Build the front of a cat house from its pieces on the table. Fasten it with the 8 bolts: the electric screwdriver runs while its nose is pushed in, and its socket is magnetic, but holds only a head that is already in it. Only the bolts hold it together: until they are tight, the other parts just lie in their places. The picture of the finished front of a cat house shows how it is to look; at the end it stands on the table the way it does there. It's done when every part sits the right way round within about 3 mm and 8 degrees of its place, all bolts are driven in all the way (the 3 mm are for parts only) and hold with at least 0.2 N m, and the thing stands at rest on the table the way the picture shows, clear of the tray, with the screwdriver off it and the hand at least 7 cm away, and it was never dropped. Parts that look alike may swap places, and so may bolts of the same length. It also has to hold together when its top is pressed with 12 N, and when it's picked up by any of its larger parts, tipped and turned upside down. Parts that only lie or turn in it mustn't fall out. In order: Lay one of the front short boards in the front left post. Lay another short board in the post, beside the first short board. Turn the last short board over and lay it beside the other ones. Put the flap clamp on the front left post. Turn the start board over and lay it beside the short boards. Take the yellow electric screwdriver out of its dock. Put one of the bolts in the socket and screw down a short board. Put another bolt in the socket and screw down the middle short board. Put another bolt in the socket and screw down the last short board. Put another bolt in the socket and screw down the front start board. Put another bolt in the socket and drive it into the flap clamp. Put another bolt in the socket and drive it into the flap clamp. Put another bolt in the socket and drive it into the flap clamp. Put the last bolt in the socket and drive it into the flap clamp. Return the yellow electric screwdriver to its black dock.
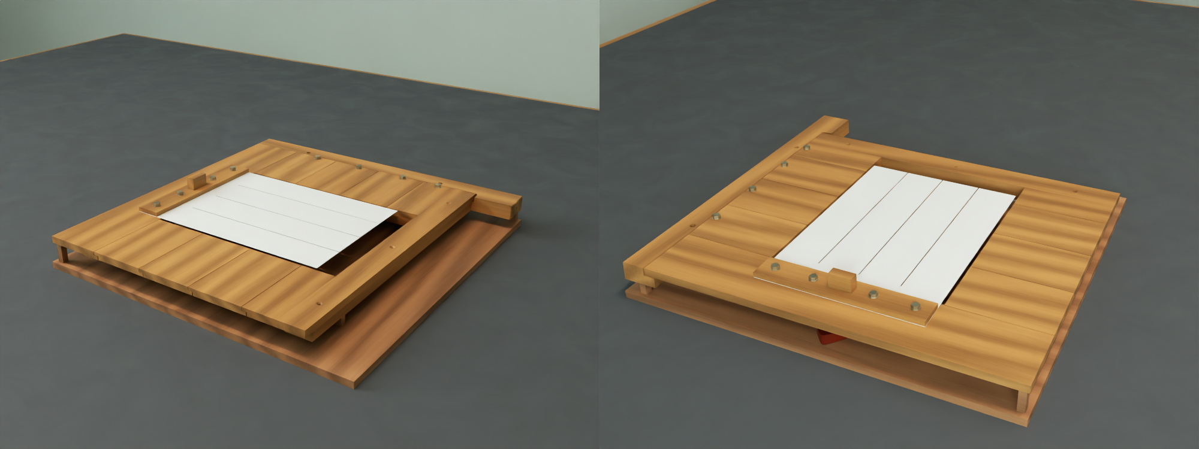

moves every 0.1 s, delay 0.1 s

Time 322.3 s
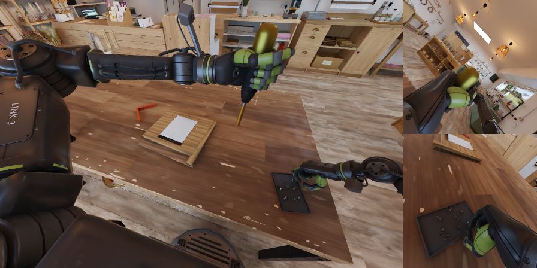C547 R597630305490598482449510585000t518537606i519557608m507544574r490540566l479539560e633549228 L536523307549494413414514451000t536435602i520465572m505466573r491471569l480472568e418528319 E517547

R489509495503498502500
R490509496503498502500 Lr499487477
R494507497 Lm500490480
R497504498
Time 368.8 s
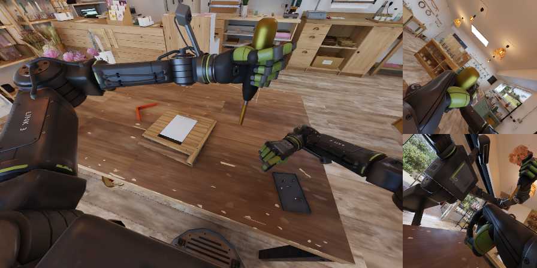C547 R552607307432564463444423469000t518540606i519552607m507545563r490543556l478542551e612567270 L535521307549491413415518450000t536435602i520465572m505467572r491471569l480472567e418536321 E517547

R492494504485511503500
R492495504485511503500
R492494504485511503500
R492494503485510503500
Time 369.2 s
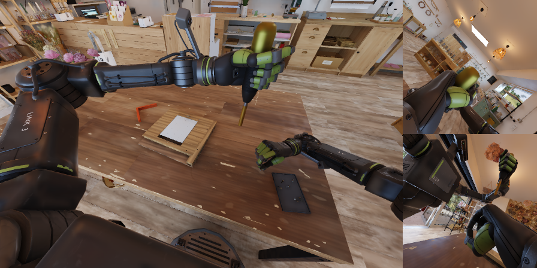C547 R548605309423552462445416497000t518540606i519552607m507545563r490543556l478542551e613572267 L535522307549491413415518450000t536435602i520465572m505467572r491471569l480472567e418537321 E517547

R492494503485510504500
R492495503485510504500
R492495504485510503500
R491495504484509503500
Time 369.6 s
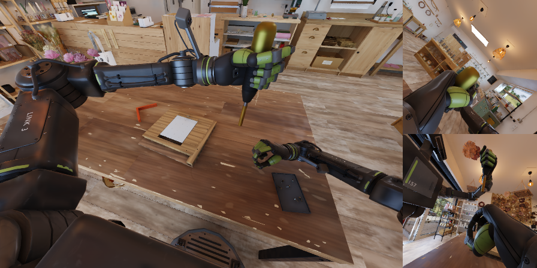C547 R544603311415539464451416524000t518540606i519552607m507545563r490543556l478542551e616574263 L535522307549491413415518450000t536435602i520465572m505467572r491471569l480472567e418537321 E517547

R491495503484509504500
R492495503484509504500
R492495503484508504500
R492495503484508504500 Lt498491493
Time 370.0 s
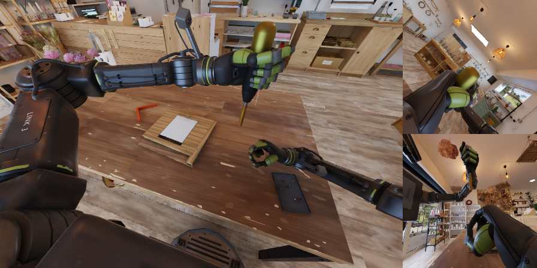C547 R540600314409526467460423549000t518540606i519552607m507545563r490543556l478542551e618575259 L535522307549491413415518450000t536435602i520465572m505467572r491471569l480472567e418537321 E517547

R492495503484508504500
R491495503484507504500
R491496503484507504500e505499494
R491496503484507504500 Lt497491495
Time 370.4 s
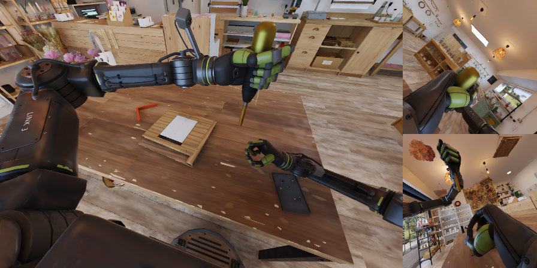C547 R537598316405513473471435571000t518540606i519552607m507545563r490543556l478542551e620577255 L535522307549491413415518450000t537434601i520465572m505467572r491471569l480472567e418537321 E517547

R491496503483507504500
R491495503483507505500
R491496502483506505500 Lt497491495
R492496502483506505500t500504498i500496498 Lr498487478
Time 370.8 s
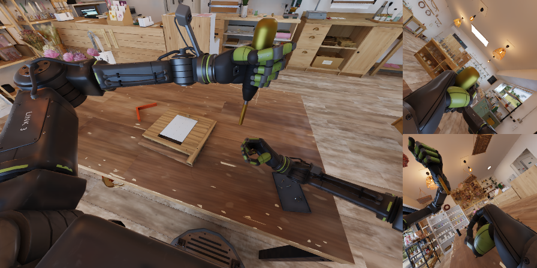C547 R533595318402501481483454587000t518540606i519552607m507545563r490543556l478542551e622576252 L535521307549491413415518450000t536435602i520465572m505467572r491471569l480472567e418536321 E517547

R492496503484506505500
R491497502484505505500
R491497502483505505500
R491497502484505505500
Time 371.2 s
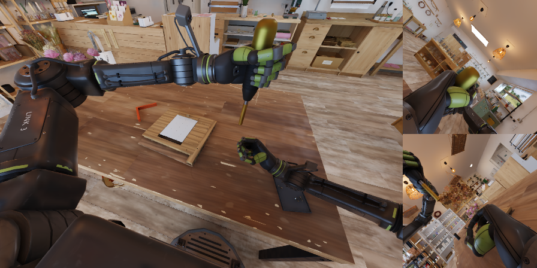C547 R529594320401490490493476597000t518540606i519552608m507545563r490543556l478542551e622577250 L535521307549491413415518450000t536435603i520465572m505467572r491471569l480472567e418536321 E517547

R492495502486505504500
R494492501489504504500
R496492500493502502500
R498494500497501501500
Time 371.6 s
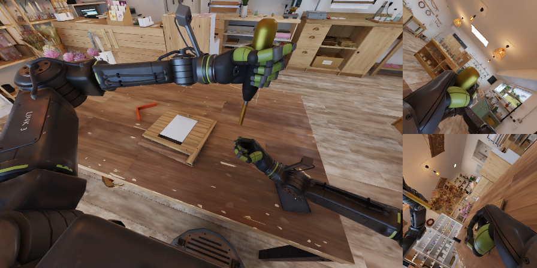C547 R526591322402482500500497600000t518540606i519552608m507545563r490543556l478542551e623580247 L535521307549491413415518450000t536435603i520465572m505467572r491471569l480472567e418536321 E517547

R499496500
hold
hold
Lt498491493r499487479
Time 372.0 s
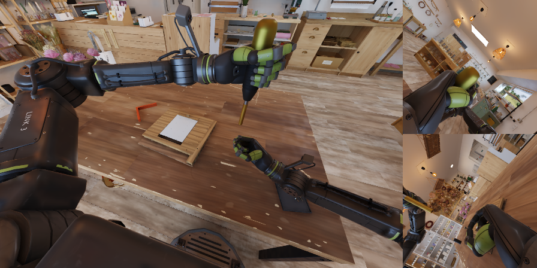C547 R526590322402481501501500600000t518540606i519552608m507545563r490543556l478542551e623580246 L535521307549491413415518450000t537434601i520465572m505467572r491471569l480472567e418536321 E517547

hold
hold
hold
hold
hold
Lt497492495
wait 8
Lr498487479
R500499499500499500500 L499500498501501500500
R500499499500497500500 L499502498501502500500
R499499500500495500500 L498506499501504500500
R499499500500491500500 L497513499501507501500
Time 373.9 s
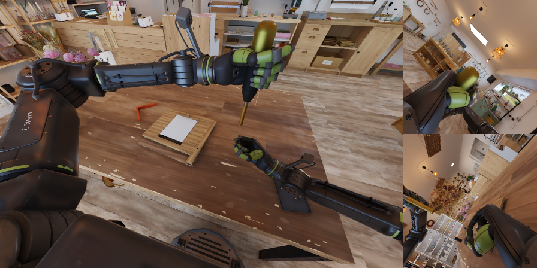C547 R526590322402481498498500600000t518540606i519552608m507545563r490543556l478542551e623579247 L535522307547491412414519452000t536434601i520465572m505467572r491471569l480472567e418537322 E517547

R499499500500487500500 L495519498501510501500
R500499500500485500500 L495523497501513500500
R499499500500486499500 L495525498501514500500
R499499500500490499500 L495524498501512500500
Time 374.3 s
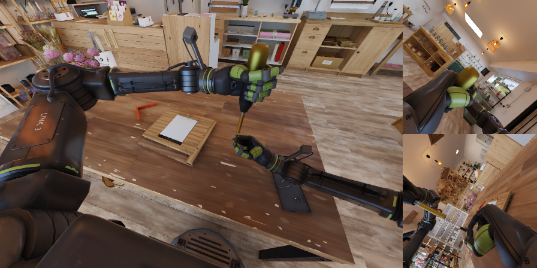C547 R526590321404480480480500598000t518540606i519552608m507545563r490543556l478542551e622572255 L533531306533491406408519466000t536434601i520465572m505467572r491471569l480472567e422540323 E517547

R499499499500494500500 L496519497501509500500
L498514497
R500498499 L499509498501502501500
L499505499
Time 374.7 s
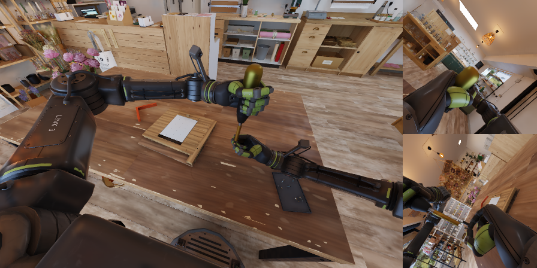C547 R526590321406481473472500596000t518540606i519552608m507545563r490543556l478542551e620568259 L531539306523491403405518476000t536434601i520465572m505467572r491471569l480472567e426544325 E517547

Lr499487479
hold
hold
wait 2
Re500510495 Le501509501
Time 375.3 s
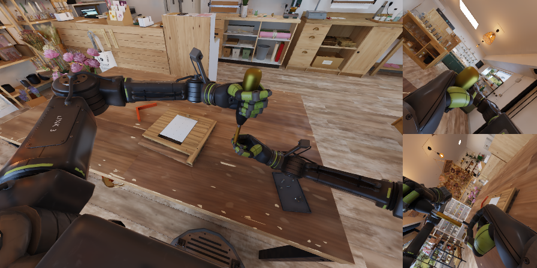C547 R526590321406481473473500596000t518540606i519552608m507545563r490543556l478542551e620568259 L531540306522491403404518477000t536434601i520465572m505467572r491471569l480472567e426545325 E517547

Li502493481
L499500499501500500500
hold
hold
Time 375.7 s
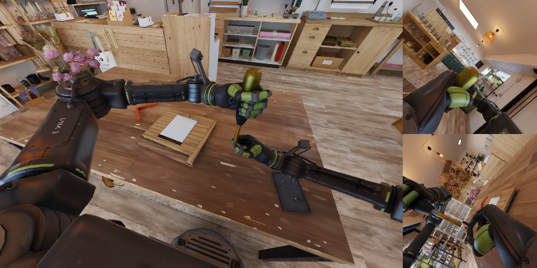C547 R526590321406481473473500596000t518540606i519552608m507545563r490543556l478542551e620571257 L531541306522491403404518477000t536434601i520465572m505467572r491471569l480472567e426548325 E517547

L500498499
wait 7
R499498499i501496498
R499497499
R499495499
R500494499t501505498
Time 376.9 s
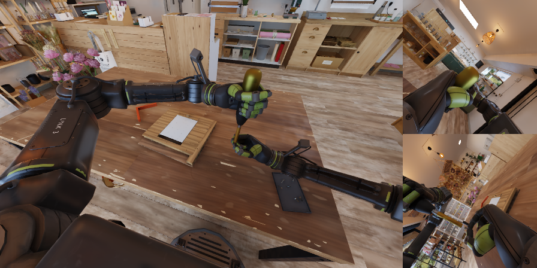C547 R526590321406481473473500596000t518540606i519552608m507545563r490543556l478542551e620571258 L531541306522491403404518477000t536434601i520465572m505467572r491471569l480472567e426548326 E517547

R500495499
R499496499 Lr498487479l498489481
R499497499
hold
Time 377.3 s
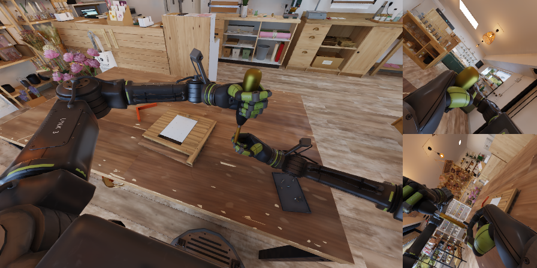C547 R525588321406481473473500596000t518540606i519552608m507545563r490543556l478542551e621570257 L531541306522491403404518477000t536434601i520465572m505467572r491471569l479472567e426548326 E517547

R500498499
hold
R499497499501499500500 Li501493481
R499497500501495500500
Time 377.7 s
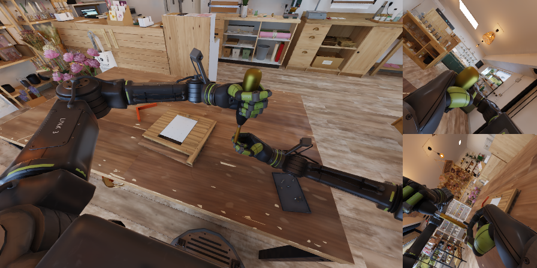C547 R526588321406481473472500596000t518540606i519552608m507545563r490543556l478542551e621570257 L531541306522492403404518477000t536434601i520465572m505467572r491471569l479472567e426548326 E517547

R499498500500491500500
R499498500500489500500 L499499499l499489480
R499498500500490500500
R499499499500498500500 Lr499487479
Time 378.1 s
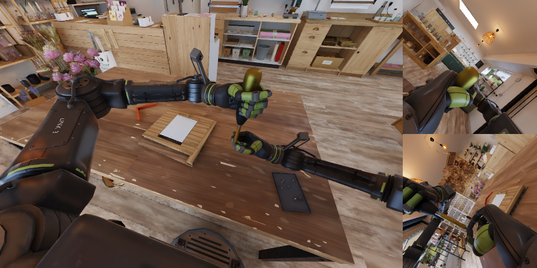C547 R526587321410481461460500592000t518540606i519552608m507545563r490543556l478542551e619567262 L531541306522492403404518477000t536434601i519465572m505467572r491471569l480472567e426547325 E517547

R499499498500507500500
R500498497500514500500
R501498497500516500500
R501499498500517500500
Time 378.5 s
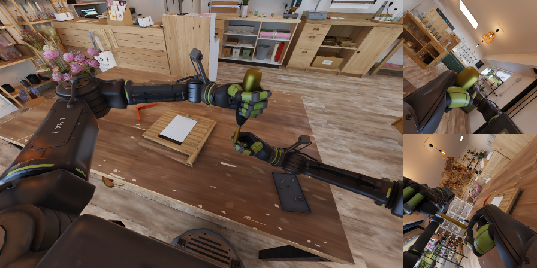C547 R525587321406480472471500596000t518540606i519552608m507545563r490543556l478542551e620569259 L531541306522492403404518477000t536434601i519465572m505467572r491471569l480472567e426547325 E517547

R500499498500515499500
R499499499500505499500
R499498500500493500500
R499499501500487500500
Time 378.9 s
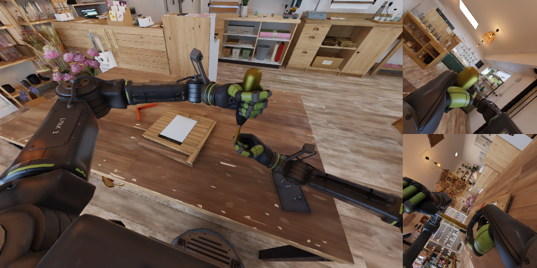C547 R526587322403481485484500599000t518540606i519552608m507545563r490543556l478542551e623574252 L531541306522492403404518477000t536434601i519465572m505467572r491471569l480472567e426548326 E517547

R499499500500486500500
R499499499500491500500
hold
Ll499488481
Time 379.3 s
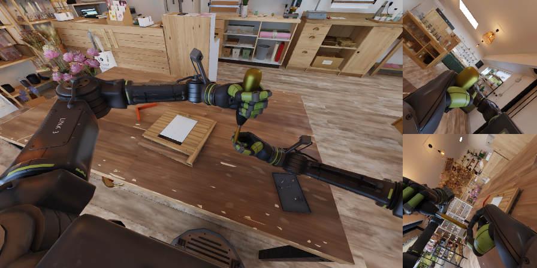C547 R526587321407481470469500595000t518540606i519552608m507545563r490543556l478542551e620569258 L531541306522492403404518477000t536434601i519465572m505467572r491471569l480472567e426548325 E517547

hold
Re500516493
hold
hold
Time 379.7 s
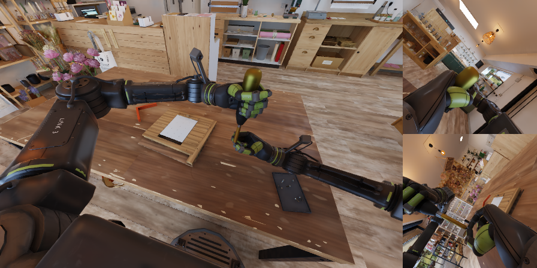C547 R526587321407481470469500595000t518540606i519552608m507545563r490543556l478542551e620571257 L531541306522492403404518477000t536434601i519465572m505467572r491471569l480472567e426547325 E517547

Ll498489481
hold
R499499499
Lr498487479
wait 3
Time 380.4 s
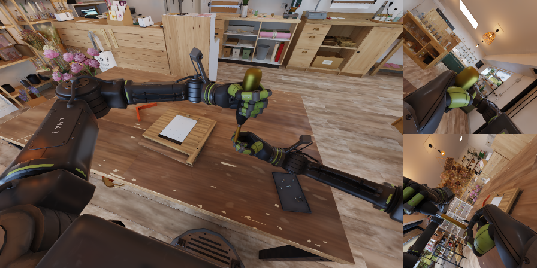C547 R526587321407481470469500595000t518540606i519552608m507545563r490543556l478542551e620572256 L531540306522491403404518477000t536434601i519465572m505467572r491471569l479472567e426547325 E517547

R499501499 Lm500489482
R499502499500501500500 Ll499488481
R500504499500502500500 Li502493481
R500504499500502500500
R500503499
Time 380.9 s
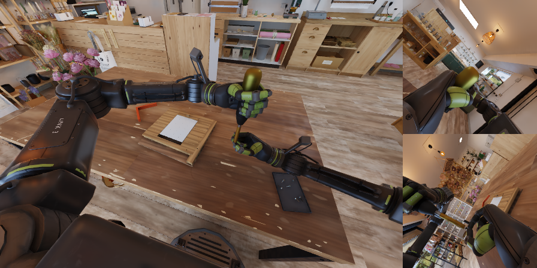C547 R526588321406481471471500596000t518540606i519552608m507545563r490543556l478542551e620573256 L531540306522491403404518477000t536434601i520465572m506467572r491471569l480472567e426547325 E517547

R499502499501501500500 Lr499487479
hold
hold
R500499499
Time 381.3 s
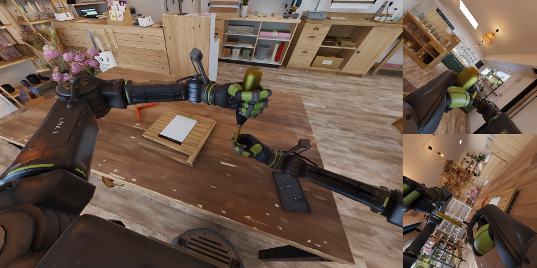C547 R525590321406481472472500596000t518540606i519552608m507545563r490543556l478542551e620575256 L531540306522491403404518477000t536434601i520465572m506467572r491471569l480472567e426547325 E517547

Lm499489482
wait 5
Ll498489481
hold
hold
hold
hold
Lm500489482
hold
hold
hold
hold
Ll499488481
Lr498487479
hold
R499498499500501500500
R500496498500503500500
R500495498500505500500
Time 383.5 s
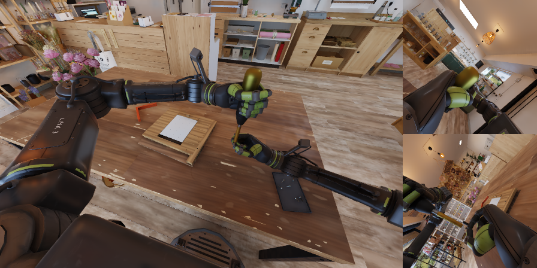C547 R525589321406481473473500596000t518540606i519552608m507545563r490543556l478542551e620575255 L531540306522491403404518477000t536434601i520465572m505467572r491471569l480472567e426547325 E517547

R501494499500505500500
R500494498500504500500 Li501493481
R500495499
hold
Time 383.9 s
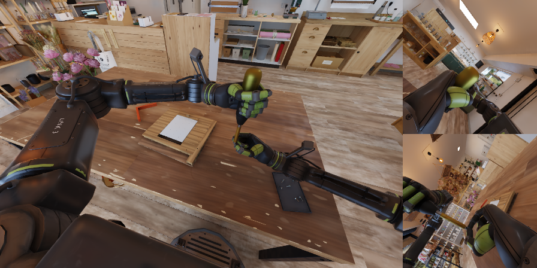C547 R526587321404481480479500598000t518540606i519552608m507545563r490543556l478542551e622576252 L531540306522491403404518477000t536434601i520465572m505467572r491471569l480472567e426547326 E517547

R500498499
R499497499 Lr499487479
Ll498489482
R499498499500498500500
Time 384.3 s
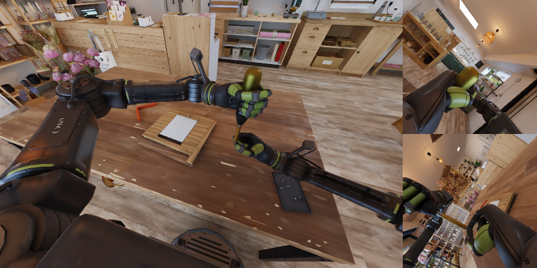C547 R526587321404481480479500598000t518540606i519552608m507545563r490543556l478542551e622575252 L531540306522491403404518477000t536434601i519465572m505467572r491471569l480472567e426547326 E517547

R499498499500494500500
R499499500500490500500
R499499500500488500500
R499499500500492499500
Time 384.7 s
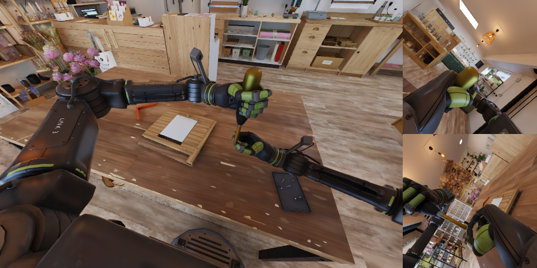C547 R526586321407480470469500595000t518540607i519552608m507545563r490543556l478542551e621573255 L531540306522491403404518477000t536434601i519465572m505467572r491471569l479472568e426547326 E517547

R499498499500502499500
R500498497500511500500
R500498497500515500500
R500499497500516500500 Ll499489481
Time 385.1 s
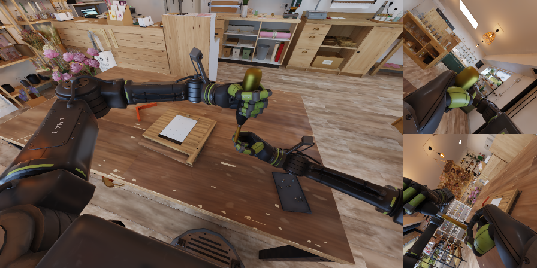C547 R526586321405481475475500597000t518540607i519552608m507545563r490543556l478542551e621573255 L531540306522491403404518477000t536434601i519465572m505467572r491471569l479472568e426547325 E517547

R500499498500517500500
R500499499500512500500
R500498499500500500500 Lm500490481
R499498500500490500500
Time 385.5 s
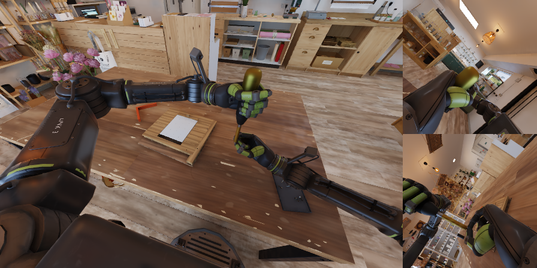C547 R526586322402481494493500600000t518540607i519552608m507545563r490543556l478542551e623581246 L531540306522491403404518477000t536434601i519465572m505467572r491471569l480472568e426547326 E517547

R498498501500486500500
R499499500500488500500
R499499499
R499499498500498500500
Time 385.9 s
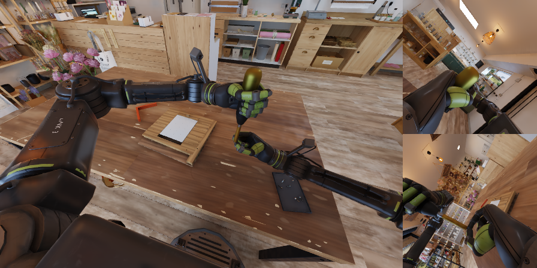C547 R526586321405481477477500597000t518540607i519552608m507545563r490543556l478542551e622574252 L531540306522492403404518477000t536434601i519465572m506467572r491471569l480472568e426547325 E517547

hold
hold
Re499507497
hold
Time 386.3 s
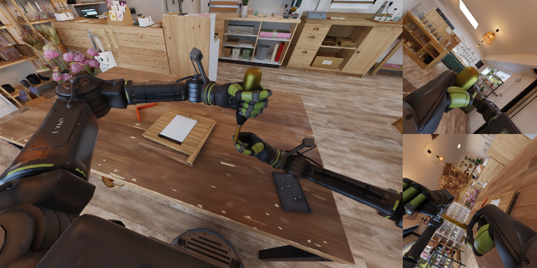C547 R526586321405481477476500597000t518540607i519552608m507545563r490543556l478542551e622574253 L531540306522491403404518477000t536434601i519465572m506467572r491471569l480472568e426547326 E517547

Li502493481
hold
Lr498487479
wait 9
Lr499487479
hold
hold
hold
hold
hold
hold
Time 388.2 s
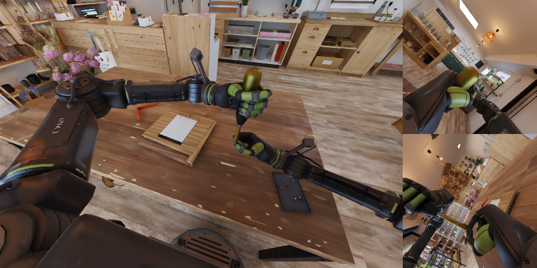C547 R526586321405481477476500597000t518540607i519552608m507545563r490543556l478542551e622576252 L531541306522491403404518477000t536434601i520465572m506467572r491471569l480472567e426547325 E517547

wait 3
Rt500502499i500498499 Ll499489480
Rt501500500i500499500 Lm499489482
Rt500498500i500502500
Rt500495500i500505500
Rt500492500i499511500m500499503r500499502l500499501
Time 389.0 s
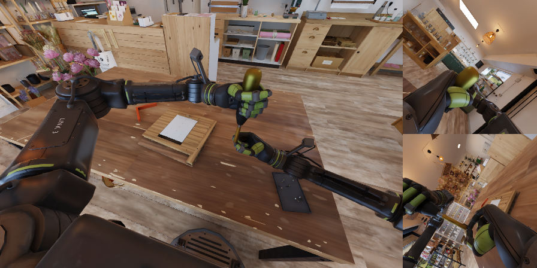C547 R526586321405481477476500597000t518539607i519553608m507545563r490543556l478542551e622576252 L531541306522491403404518477000t536434601i520465572m505467572r491471569l480472567e426547325 E517547

Rt500494500i499508500m500499506r500496504l501497503
Rt500497500r500499505l500498505
Rm500500506r500499503
R501500500m500500506r500501504l500500502 Ll498489481
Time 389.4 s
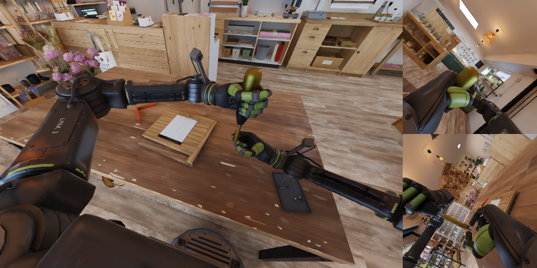C547 R526586321405481477476500597006t518532607i518562608m507544568r490541560l478539555e622576252 L531541306522491403404518477000t536434601i520465572m505467572r491471569l480472567e426547326 E517547

R503501500l501500502
R506503501r500501503
R511505503501500499500r500500502l500500502
R518508508501500497500l500500502 L499498500m500489482
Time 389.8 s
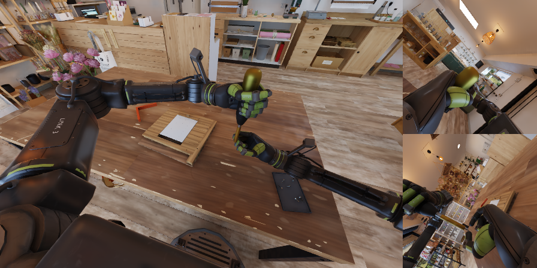C547 R528588322405481477476500597006t518532607i518562608m507543574r490542564l479539557e622576252 L531541306522491403404518477000t536434601i520465572m505467572r491471569l479472567e426547326 E517547

R524509514501500496500r500499501 L497499503501499500500l499489481
R529510519502500493500r500499501l500500501 L495502509501497500500i501492481
R532510524503499491500 L492507517501494500500
R534510527503499489500r500499501 L488513525501491500500
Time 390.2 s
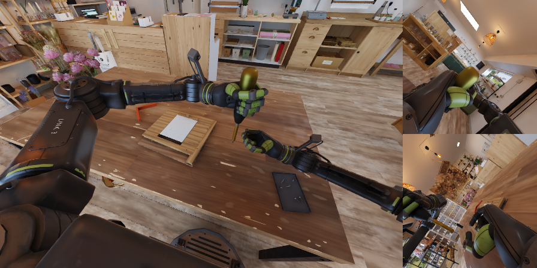C547 R539592329403489476476500597006t518532607i518562608m507544574r490541565l478539559e622573254 L530542309525491404405518474000t536434601i519465572m505467572r491471569l480472567e424548325 E517547

R534509528503500488500 L485520532501489500500r498487479
R532508527503500489500 L484524535501488500500
R528508523502500491500 L484525535501488500500
R522506517502500493500 L485525535501488500500
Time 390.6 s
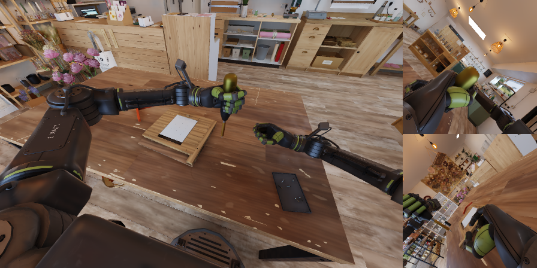C547 R554597341403506475475499597006t518532607i518562608m507544574r490540566l478539559e619568260 L525551323541491409411518458000t536434601i519465572m505467572r491471569l480472567e418552323 E517547

R515504511501500495500 L485525534502488500500
R508501506501500497500 L485525534502488500500e495509497
L485525534501488501500
L486525534501488501500
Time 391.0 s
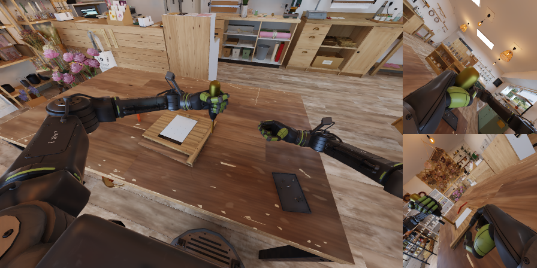C547 R559600345404512475475499597006t518532607i518562608m507544574r490540566l478539559e617567264 L519563339556492418420519443000t536434601i519465572m505467572r491471569l479472567e414558321 E517547

L487525532501489500500
L489523526501491500500
L492521517501494501500
L496516509500496501500
